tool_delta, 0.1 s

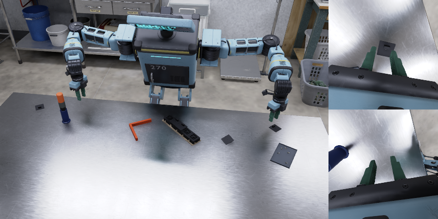R -494 1042 1469, 1 100 -1, 39 0 92, 34. L 607 1064 1295, 0 100 0, 82 0 57, 34. Base. Camera 1133, 0 61 79, 100 0 0

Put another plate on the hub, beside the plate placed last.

R551491500499501518500 L496511520500500501500 B500500500
